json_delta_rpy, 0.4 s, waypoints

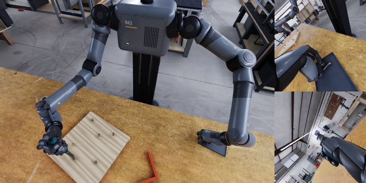R 678 -146 1039, 3 97 23, 99 -6 14, 0, tips 69 94 79, 24 42 82, 6 38 77, -12 31 69. L 400 447 766, 0 0 -100, 20 98 0, 0, tips 17 -40 107, 24 -53 109, 6 -44 68, -13 -41 61. Base. Camera 780 136 1542, -63 -15 -76, -25 97 2

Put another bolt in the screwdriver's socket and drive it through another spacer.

{"right": {"position": {"x": -29.9, "y": 39.8, "z": 33.7}, "rotation": {"roll": -0.1, "pitch": -0.2, "yaw": 0.0}, "thumb": {"thumb_x": -2.6, "thumb_y": 1.6, "thumb_z": 0.6}, "index": {"index_x": 0.0, "index_y": -0.5, "index_z": -4.6}, "middle": {"middle_x": 0.0, "middle_y": 1.6, "middle_z": -5.5}, "ring": {"ring_x": 0.0, "ring_y": 2.6, "ring_z": -5.2}}, "left": {"position": {"x": 0.1, "y": -4.0, "z": 22.7}, "rotation": {"roll": 3.7, "pitch": 4.8, "yaw": 6.5}, "thumb": {"thumb_x": 1.4, "thumb_y": -3.5, "thumb_z": -2.2}, "index": {"index_x": -0.9, "index_y": 5.6, "index_z": -3.2}, "middle": {"middle_x": 0.0, "middle_y": 0.0, "middle_z": -0.4}, "ring": {"ring_x": 0.1, "ring_y": -0.1, "ring_z": 0.4}}, "base": {"forward": 0.2, "left": 0.0, "turn_left": 0.0}}
